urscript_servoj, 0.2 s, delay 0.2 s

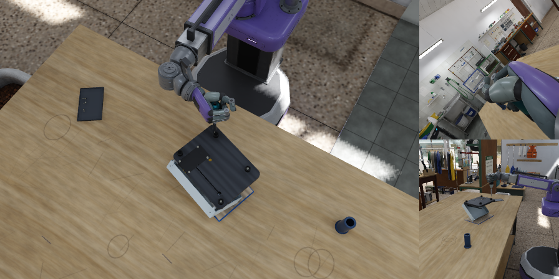R joints -5 98 52 89 -78 4, 571 272 378, -50 87 -3, 86 50 7, 0, tips 36 65 102, 18 32 74, 6 29 74, -8 26 68, -19 27 69. Torso joints 545. Base. Camera 1023 477 1300, -33 -22 -92, -53 85 -2
servoj([-0.0795, 1.7169, 0.052, 1.5595, -1.3670, 0.0688])
rq_move(255)
set_thumb([0.036, 0.065, 0.102])
set_index([0.018, 0.032, 0.074])
set_middle([0.006, 0.029, 0.074])
set_ring([-0.008, 0.026, 0.068])
set_little([-0.019, 0.027, 0.069])
set_torso([0.545])
set_base([0.000, 0.000, 0.0000])

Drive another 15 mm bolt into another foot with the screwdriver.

servoj([-0.0882, 1.7065, 0.054, 1.5733, -1.3731, 0.0458])
set_thumb([0.035, 0.065, 0.102])
set_index([0.019, 0.031, 0.073])
set_ring([-0.009, 0.026, 0.064])
set_little([-0.018, 0.027, 0.052])
set_base([0.000, 0.000, 0.0001])
